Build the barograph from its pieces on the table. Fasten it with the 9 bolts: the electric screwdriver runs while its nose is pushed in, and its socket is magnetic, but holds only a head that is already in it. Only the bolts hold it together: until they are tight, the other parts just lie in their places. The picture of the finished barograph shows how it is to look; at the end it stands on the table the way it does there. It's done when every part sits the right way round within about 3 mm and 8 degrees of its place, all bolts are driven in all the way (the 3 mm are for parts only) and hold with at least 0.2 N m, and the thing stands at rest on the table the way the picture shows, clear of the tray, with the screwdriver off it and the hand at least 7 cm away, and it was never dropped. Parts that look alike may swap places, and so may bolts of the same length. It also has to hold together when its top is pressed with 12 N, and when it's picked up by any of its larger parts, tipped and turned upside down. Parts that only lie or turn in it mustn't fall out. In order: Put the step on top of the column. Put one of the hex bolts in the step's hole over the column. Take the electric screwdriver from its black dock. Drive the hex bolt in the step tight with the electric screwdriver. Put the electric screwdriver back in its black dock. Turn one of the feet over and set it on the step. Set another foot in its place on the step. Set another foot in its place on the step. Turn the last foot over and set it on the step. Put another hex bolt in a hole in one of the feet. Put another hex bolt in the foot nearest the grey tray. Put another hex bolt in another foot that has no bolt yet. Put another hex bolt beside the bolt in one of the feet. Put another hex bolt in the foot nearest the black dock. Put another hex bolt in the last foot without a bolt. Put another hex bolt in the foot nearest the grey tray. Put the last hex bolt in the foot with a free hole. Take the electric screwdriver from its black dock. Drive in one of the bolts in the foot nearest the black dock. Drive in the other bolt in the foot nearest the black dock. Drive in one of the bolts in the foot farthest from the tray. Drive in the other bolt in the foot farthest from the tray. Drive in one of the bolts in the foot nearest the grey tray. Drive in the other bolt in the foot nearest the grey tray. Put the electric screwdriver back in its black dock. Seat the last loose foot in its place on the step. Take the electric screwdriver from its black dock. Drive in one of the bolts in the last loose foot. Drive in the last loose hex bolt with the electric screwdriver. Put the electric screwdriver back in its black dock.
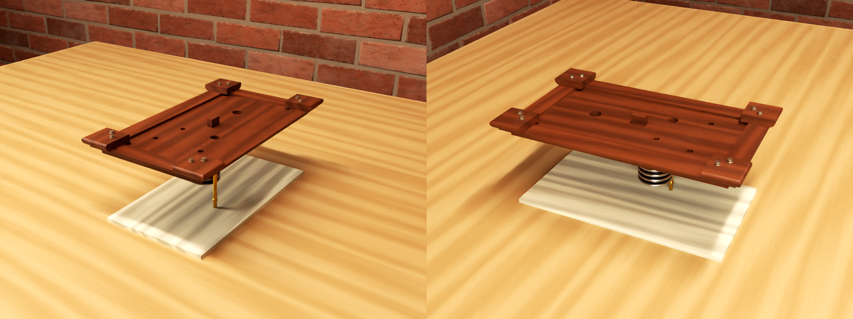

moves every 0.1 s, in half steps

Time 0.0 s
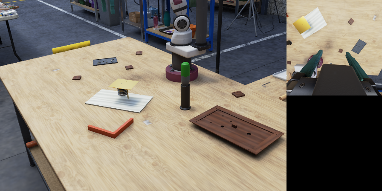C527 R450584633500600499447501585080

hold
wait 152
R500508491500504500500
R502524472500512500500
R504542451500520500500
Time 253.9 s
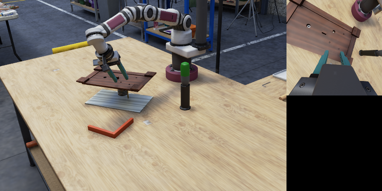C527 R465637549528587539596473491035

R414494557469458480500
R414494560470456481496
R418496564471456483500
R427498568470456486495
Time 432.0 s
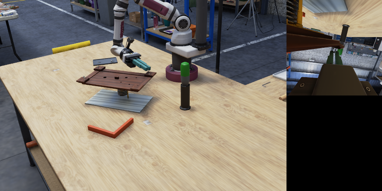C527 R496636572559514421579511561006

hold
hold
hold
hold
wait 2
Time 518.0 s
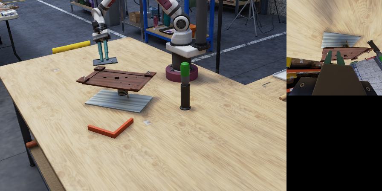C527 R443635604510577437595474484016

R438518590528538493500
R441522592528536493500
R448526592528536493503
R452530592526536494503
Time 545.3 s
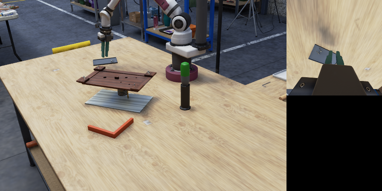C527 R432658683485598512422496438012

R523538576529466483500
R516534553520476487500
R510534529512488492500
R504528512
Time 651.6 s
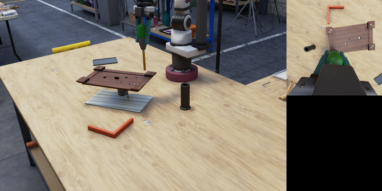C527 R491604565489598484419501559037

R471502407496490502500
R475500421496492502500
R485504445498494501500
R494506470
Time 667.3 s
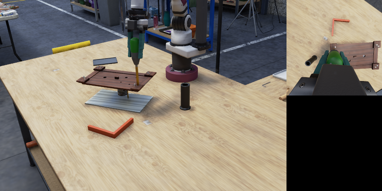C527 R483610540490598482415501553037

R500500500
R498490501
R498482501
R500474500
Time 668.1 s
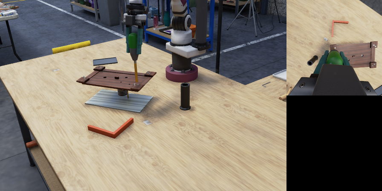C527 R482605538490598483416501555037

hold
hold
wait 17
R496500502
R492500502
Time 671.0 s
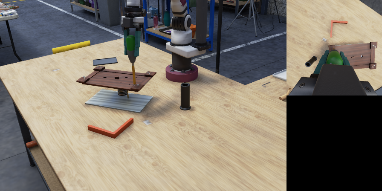C527 R480608539490598483416501555037

hold
R502506499
R502508499
hold
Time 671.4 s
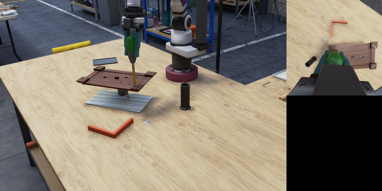C527 R480608539490598483416501555037

R500508500
hold
R500506500
hold
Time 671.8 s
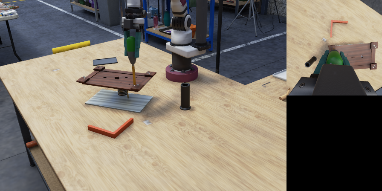C527 R480609539490598483416501555037

R502508499
hold
hold
R501506502
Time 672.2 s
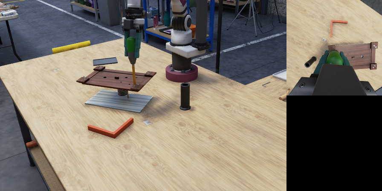C527 R480609539489598483416500555037

hold
hold
hold
hold
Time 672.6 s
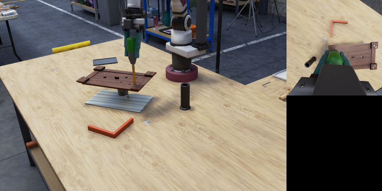C527 R480609539489598483416501555037

R500506500
R502508499
hold
R500508500
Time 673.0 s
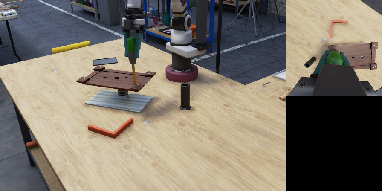C527 R480609539489598483416500555037

hold
hold
hold
R500504500
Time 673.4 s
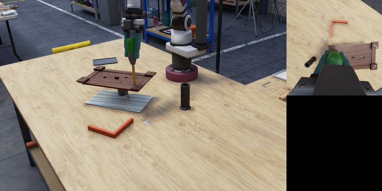C527 R480610539490598483416501555037

hold
R500508500
hold
hold
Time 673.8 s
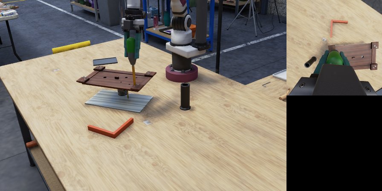C527 R480610539490598483416501555037

R501506502
hold
hold
R500508500
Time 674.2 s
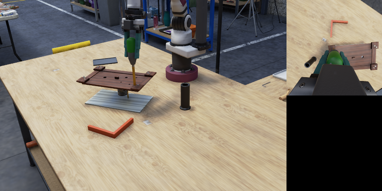C527 R480610539490598483416501555037

hold
R500506500
hold
hold
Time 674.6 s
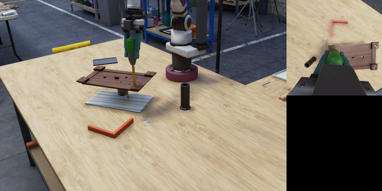C527 R480610539490598483416501555037

hold
hold
hold
R498508501
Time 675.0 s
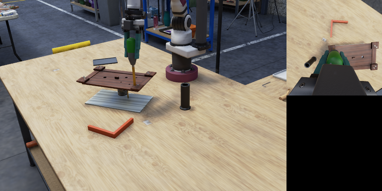C527 R480610539490598483416501555037

hold
hold
R500506500
hold
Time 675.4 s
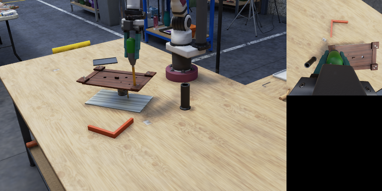C527 R480610539490598483416501555037

hold
R500508500
hold
hold
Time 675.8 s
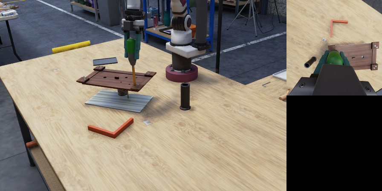C527 R480610539490598483416501555037

hold
hold
hold
hold
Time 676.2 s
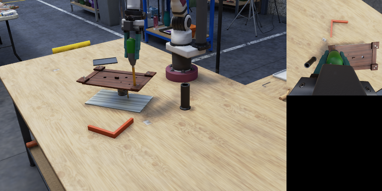C527 R480611539490598483416501555037

hold
hold
hold
hold
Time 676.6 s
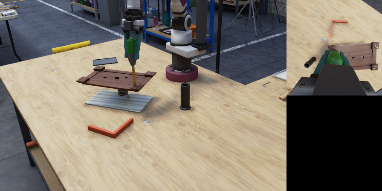C527 R480611539490598483416501555037

hold
hold
hold
hold
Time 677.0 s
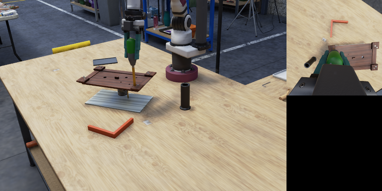C527 R480611539490598483416501555037

hold
hold
hold
hold
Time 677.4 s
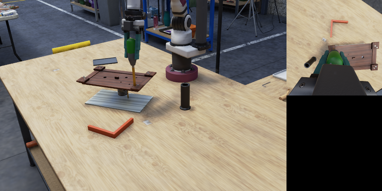C527 R480611539490598483416501555037

hold
hold
hold
hold
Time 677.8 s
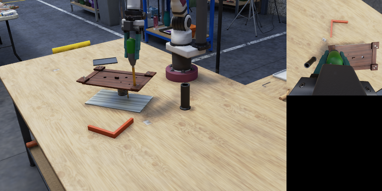C527 R480611539490598483416501555037

hold
hold
hold
hold
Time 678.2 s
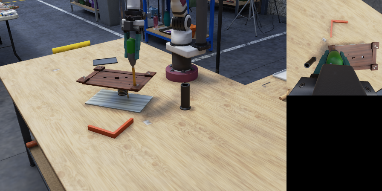C527 R480611539490598483416501555037

hold
hold
hold
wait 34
R500496500
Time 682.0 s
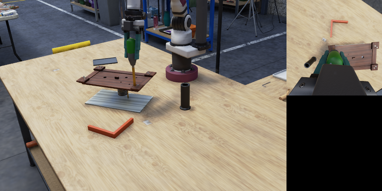C527 R480611539490598483416501555037

R498484501
R498478501
R497468499
R488470504498502501500
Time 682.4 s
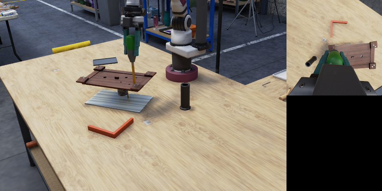C527 R479606539490598483416501555037

R474476511500506500500
R451484523500514500500
R430492533500520500500
R416496538501522502500
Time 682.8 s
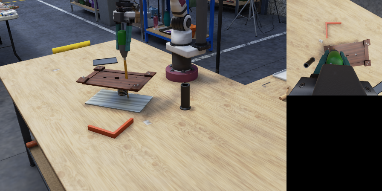C527 R469603543489598483422502562037

R410498539501522502500
R407498538499524503500
R408500535499524503500
R408500535501524502500
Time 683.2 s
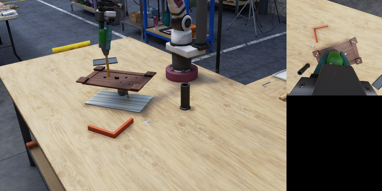C527 R450603552486598485434502575037

R411498536501524502500
R416498534499522503500
R423502530499520503500
R441508525501514502500
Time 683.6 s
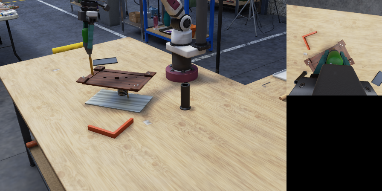C527 R432603559484598488447502585037

R463510516501510502500
R484508508
R495502503
hold
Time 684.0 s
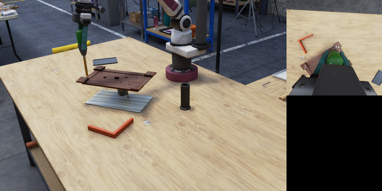C527 R427605561483598489450501587037

hold
hold
hold
hold
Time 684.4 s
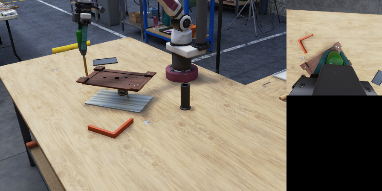C527 R427605561483598489450501587037

hold
hold
hold
hold
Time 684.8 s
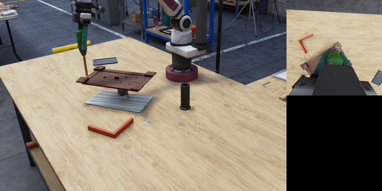C527 R427605561483598489450501587037

hold
hold
hold
hold
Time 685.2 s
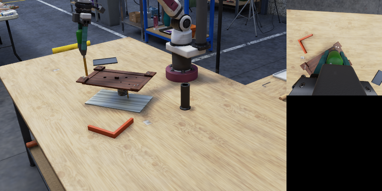C527 R427605561483598489450501587037

hold
hold
hold
hold
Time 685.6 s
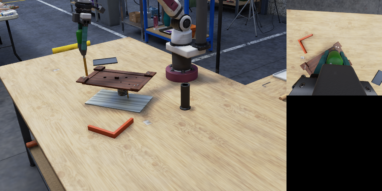C527 R427605561483598489450501587037

hold
hold
hold
hold
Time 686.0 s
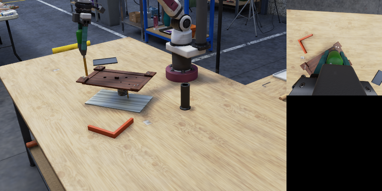C527 R427605561483598489450501587037

hold
hold
hold
hold
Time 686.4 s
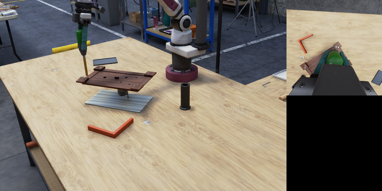C527 R427605561483598489450501587037

hold
hold
hold
hold
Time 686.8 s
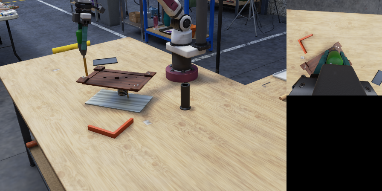C527 R427605561483598489450501587037

hold
hold
hold
hold
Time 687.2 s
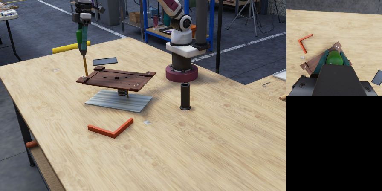C527 R427605561483598489450501587037

hold
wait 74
R500494500
R500484500
R502476504
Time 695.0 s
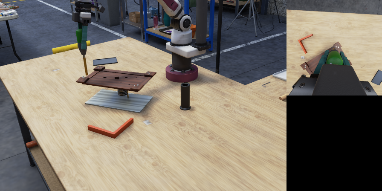C527 R427603561483598489450501587037

R505476513500502500500
R507484532500506500500
R511498557500512500500
R514508576502514499500
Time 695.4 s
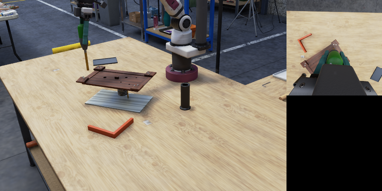C527 R428601568482598489454501589037

R517510586502516499500
R517510583502516499500
R517510572502516499500
R516510557501512497500
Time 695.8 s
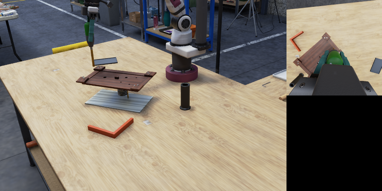C527 R432603586481598491465501594037

R510512538502508499500
R505512520
R504506507502502499500
hold
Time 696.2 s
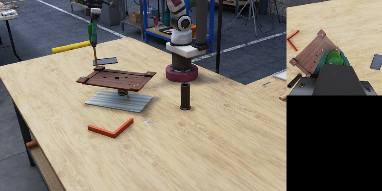C527 R434606591481598493469501595037

R500498500
hold
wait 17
R501498506
R502498513
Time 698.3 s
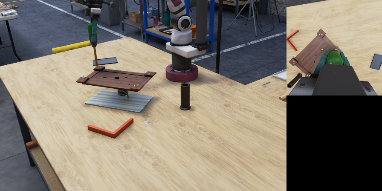C527 R434606592481598493469501595037

R504498516
R504498516
R503500514
R502504508
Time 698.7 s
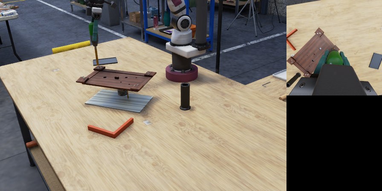C527 R434606595481598493469501595037

R502506504
R501506502
R498504501
hold
